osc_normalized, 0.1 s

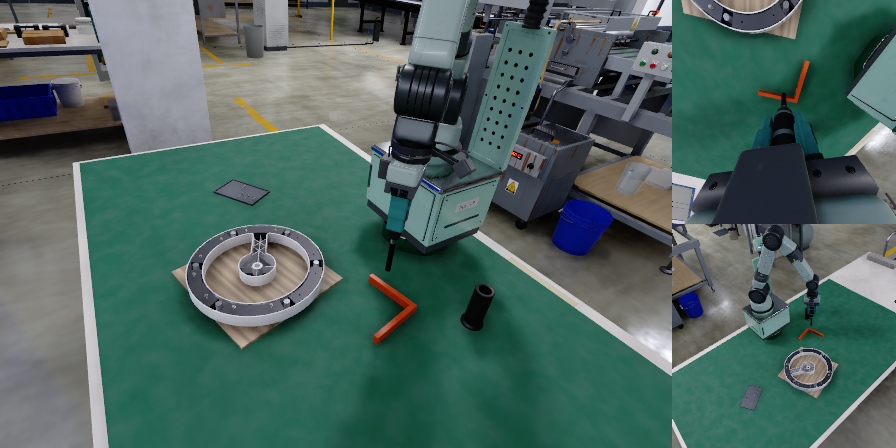R 262 180 247, 0 0 -100, -81 -59 0, 29. Camera 659 572 616, -45 -67 -58, -85 52 6

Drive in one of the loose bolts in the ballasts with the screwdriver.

[0.112, -0.085, -0.005, 0.000, 0.000, 0.000, 1.00]
